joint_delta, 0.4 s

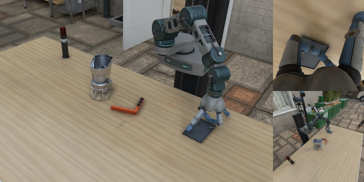R joints 8 -71 51 83 1 46 -5, 440 378 14, 1 -1 -100, 40 92 0, 0, tips 0 -8 127, 120 0 142, 0 9 127, -119 0 142. Torso joints 558. Base. Camera 1530 742 888, -68 -49 -54, -60 80 3

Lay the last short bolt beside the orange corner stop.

R476545503455501542477505t500496500i503500498m500503500r496500497 B500500500
